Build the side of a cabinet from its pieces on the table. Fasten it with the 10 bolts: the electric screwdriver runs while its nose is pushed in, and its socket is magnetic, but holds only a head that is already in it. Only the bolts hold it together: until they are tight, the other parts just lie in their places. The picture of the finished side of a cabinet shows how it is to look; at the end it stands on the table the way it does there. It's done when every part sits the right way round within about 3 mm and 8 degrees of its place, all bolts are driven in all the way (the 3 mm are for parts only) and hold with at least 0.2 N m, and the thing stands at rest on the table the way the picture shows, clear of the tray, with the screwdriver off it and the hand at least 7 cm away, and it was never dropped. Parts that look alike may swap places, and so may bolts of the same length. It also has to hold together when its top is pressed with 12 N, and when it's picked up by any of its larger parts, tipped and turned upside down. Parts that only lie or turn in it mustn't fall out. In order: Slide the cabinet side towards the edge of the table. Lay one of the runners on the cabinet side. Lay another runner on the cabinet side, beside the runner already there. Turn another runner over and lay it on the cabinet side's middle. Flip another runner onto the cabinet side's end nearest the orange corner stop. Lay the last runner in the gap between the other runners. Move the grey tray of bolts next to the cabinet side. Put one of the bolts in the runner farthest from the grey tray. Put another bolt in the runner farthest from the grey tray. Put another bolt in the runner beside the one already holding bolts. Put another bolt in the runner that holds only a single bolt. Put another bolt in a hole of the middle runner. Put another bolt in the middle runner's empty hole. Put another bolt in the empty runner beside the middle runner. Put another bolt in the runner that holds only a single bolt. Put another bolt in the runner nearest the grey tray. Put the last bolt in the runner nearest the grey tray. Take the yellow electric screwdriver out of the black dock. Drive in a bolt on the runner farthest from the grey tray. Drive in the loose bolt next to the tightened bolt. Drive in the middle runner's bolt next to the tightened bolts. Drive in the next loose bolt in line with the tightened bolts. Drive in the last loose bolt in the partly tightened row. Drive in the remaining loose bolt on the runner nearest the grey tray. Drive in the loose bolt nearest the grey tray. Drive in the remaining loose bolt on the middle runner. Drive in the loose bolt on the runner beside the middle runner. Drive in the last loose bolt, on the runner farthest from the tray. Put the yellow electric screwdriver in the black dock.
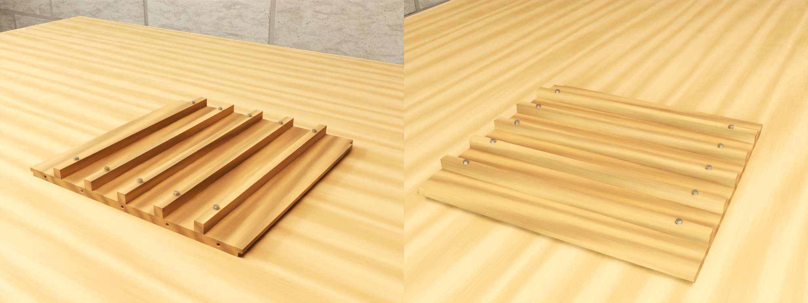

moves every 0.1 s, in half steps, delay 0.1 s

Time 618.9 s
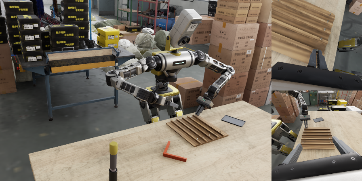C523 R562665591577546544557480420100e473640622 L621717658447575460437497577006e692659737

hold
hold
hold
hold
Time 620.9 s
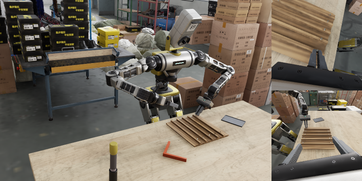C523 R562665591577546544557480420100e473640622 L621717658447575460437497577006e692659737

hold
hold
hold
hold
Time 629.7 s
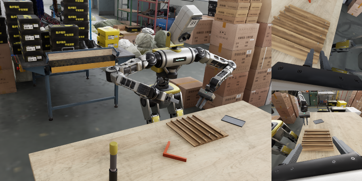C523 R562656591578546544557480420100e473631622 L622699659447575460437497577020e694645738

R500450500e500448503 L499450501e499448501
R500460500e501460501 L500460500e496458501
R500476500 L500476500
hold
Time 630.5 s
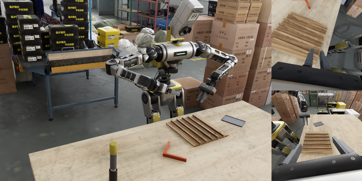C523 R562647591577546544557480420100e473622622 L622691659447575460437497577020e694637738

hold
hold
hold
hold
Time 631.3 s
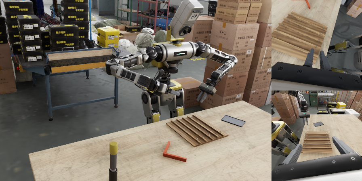C523 R562647591577546544557480420100e473622622 L622691659447575460437497577020e694637738

hold
hold
hold
hold
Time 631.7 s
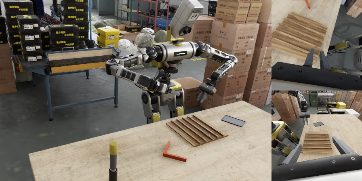C523 R562647591577546544557480420100e473622622 L622691659447575460437497577020e694637738

hold
hold
hold
hold
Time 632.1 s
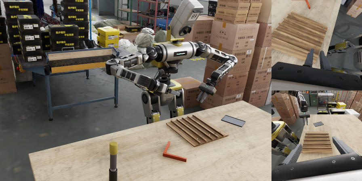C523 R562647591577546544557480420100e473622622 L622691659447575460437497577020e694637738

hold
hold
hold
hold
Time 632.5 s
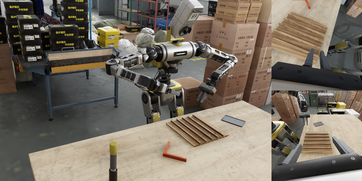C523 R562647591577546544557480420100e473622622 L622691659447575460437497577020e694637738

hold
hold
hold
hold
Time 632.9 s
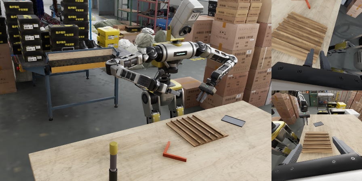C523 R562647591577546544557480420100e473622622 L622691659447575460437497577020e694637738

hold
hold
hold
hold
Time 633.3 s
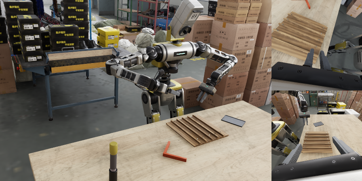C523 R562647591577546544557480420100e473622622 L622691659447575460437497577020e694637738

hold
hold
hold
hold
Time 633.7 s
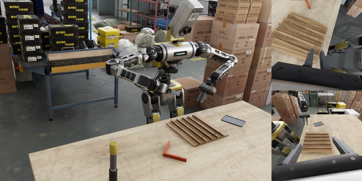C523 R562647591577546544557480420100e473622622 L622691659447575460437497577020e694637738

hold
hold
hold
hold
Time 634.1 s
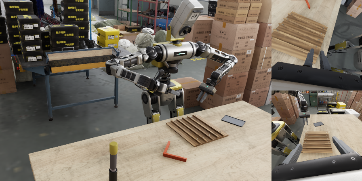C523 R562647591577546544557480420100e473622622 L622691659447575460437497577020e694637738

hold
hold
hold
hold
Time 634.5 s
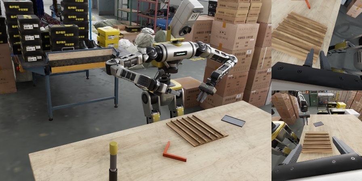C523 R562647591577546544557480420100e473622622 L622691659447575460437497577020e694637738

hold
hold
hold
hold
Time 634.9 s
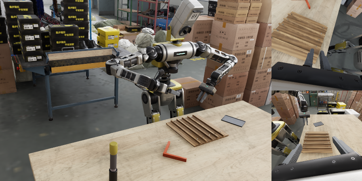C523 R562647591577546544557480420100e473622622 L622691659447575460437497577020e694637738

hold
B498500498
R493500501500502500500 L497500497500502500500 B492500489
R477500502500506500500 L492500491499506499500 B482500477
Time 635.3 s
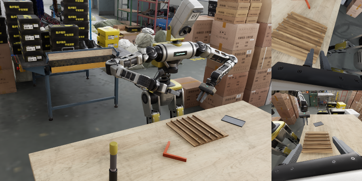C523 R561647592578546543556480420100e472622623 L621691660447575460437497578020e694637738

R463498505499508499500 L482498487499508499500 B472501464
R456498509499510499500 L478498485500510500500 B463502453
R456498509500510500500 L478498483500510500500 B456502443
R460498510500508500500 L478500485500508500500 B451503435
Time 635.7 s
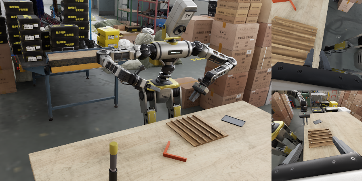C523 R533647607585546528540480411100e454615649 L605691663440575471453497588020e690640730

R464500512500508500500 L479500490500508500500 B446504430
R474500511500506500500 L485500495500506500500 B444504427
R483498508499504501500e497486517 L489498497500504500500 B443504425
R490500504 B444504427
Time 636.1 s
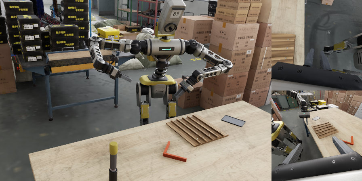C523 R495647643589545504515480403100e433605702 L580691677435575488478497598020e679642720

R499500501 B447503431
R510500496 L507500502500498500500 B452503437
R517500489501496499500 L513502502500496500500 B458502444
R523500484501494499500 L520502500500494500500 B465502454
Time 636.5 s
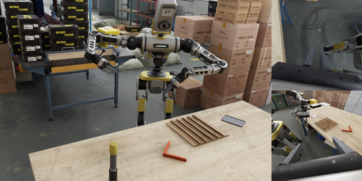C523 R474647680588546485495479402100e425605754 L563690696434575501498497600020e669643718

R525500476501492501500 L521500499500492500500 B474501465
R530500471501490501500 L525500501500492500500 B484500478
R533502465500490500500 L528502501500490500500 B493500491
R533502465500490500500 L527502499500490500500
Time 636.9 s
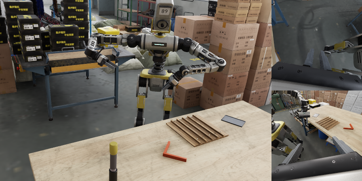C523 R472647693587546483492480402100e424613774 L563690706434575503502497600020e667641721

R529500475500490500500 L523500500500492500500
R516500485 L513500502500494500500
R506500494
L501500501
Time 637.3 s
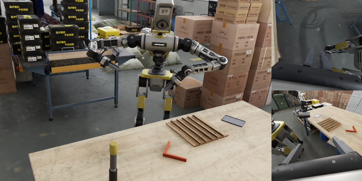C523 R477647688588546488497480402100e425622767 L567691706434575499496497600020e671638726

hold
hold
hold
hold
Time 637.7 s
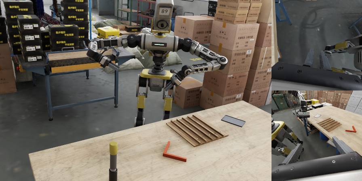C523 R477647688588546488497480402100e425622767 L567691706434575499496497600020e672638726

hold
hold
B502500498
R497500503 L497500500 B507500493
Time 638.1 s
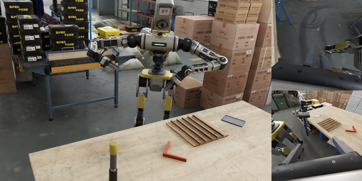C523 R477647688588546488497480402100e425622767 L567691706434575499496497600020e672638726

R490500507500504500500 L492500497500504500500 B515500484
R483502514500506500500 L486500497500506500500 B523499475
R478502518500506500500 L483500497500506500500 B532499467
R478500521500508500500 L482502498500508500500 B539499459
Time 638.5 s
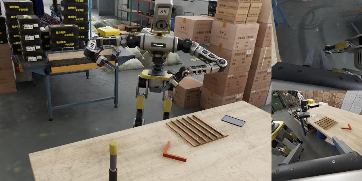C523 R469647688587546480488479403100e424619770 L559690698434575505505498600020e667639714

R481500521500508500500 L483502497501508499500 B546498452
R484502521501506499500 L484500498500506500500 B552497445
R485502519501506499500 L486500500500506500500 B557497439
R488500517500506500500 L487500501500506500500 B561497435
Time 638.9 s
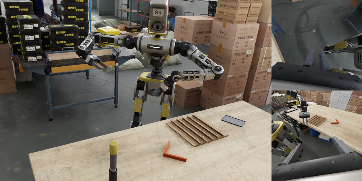C523 R449647687581545462468480407100e421611776 L540691678436575518525498597020e649641676

R491500517500504500500 L490500501500506500500 B564496431
R494500514500502500500 L490500501 B567495428
R494502511500502500500e507494510 L491500503500502500500 B569495427
R496502507500502500500 L496500501500502500500 B570495427
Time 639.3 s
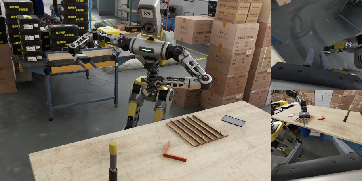C523 R425647687569546444447480418100e420605780 L510691656443575534549498587020e617642630

R498498504 B569495427
R500498503 B567496428
R500502500 B564496430
R500500494 L501500499 B561496434
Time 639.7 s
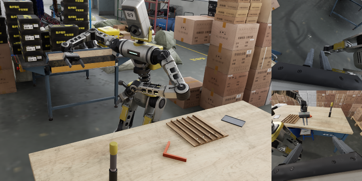C523 R401647690554546429429480432100e418605781 L478690640452575546567497574020e575643590

R500500492500498500500 L504500499500498500500 B557496440
R499500487500496500500 L507500496500496500500 B552497445
R500500483500494500500 L509500495500494500500 B546498451
R500500480500494500500 L510500493500494500500 B539499458
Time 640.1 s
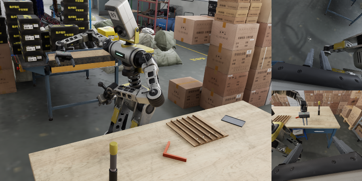C523 R382647693542546422419480445100e415607781 L450691631461575553578497562020e535643564

R498500477500494500500 L510500490500494500500 B531499467
R496498476500494500500e478528485 L512498489500494500500 B523500475
R498498474500494500500 L513498490500492500500 B516500483
R498500472500492500500 L514500489499492501500 B508500492
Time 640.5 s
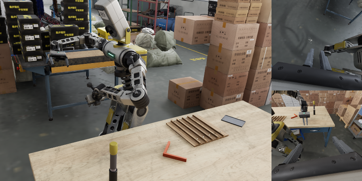C523 R372647692539546420417480449100e409614779 L436690627463575555581497558020e514641553

R496500470500492500500 L513500490500492500500
R498498474500494500500 L512500489500494500500
R500498483 L507500493500496500500
R500500492500498500500 L503500497
